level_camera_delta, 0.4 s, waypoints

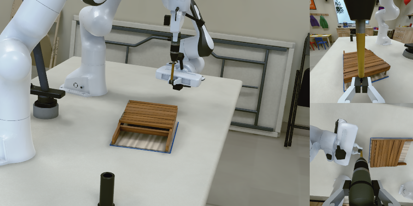R 117 412 1940, 0 100 1, -14 1 -99, 37. L 120 604 1950, -44 7 -89, -90 0 44, 2. Camera 751, 3 34 94, 100 -8 0

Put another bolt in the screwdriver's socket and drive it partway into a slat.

R500502500499501499465 L500501499499500499515
